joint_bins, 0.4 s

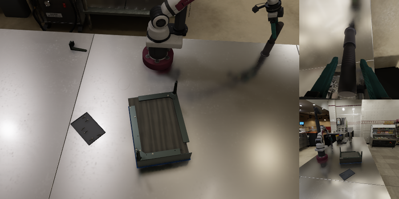R joints -103 49 65 -33 54 29, -85 595 160, 14 40 -91, -94 34 0, 52. Camera 981 36 1108, -54 -5 -84, -8 100 0

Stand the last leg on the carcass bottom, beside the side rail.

125 106 134 125 148 119 167
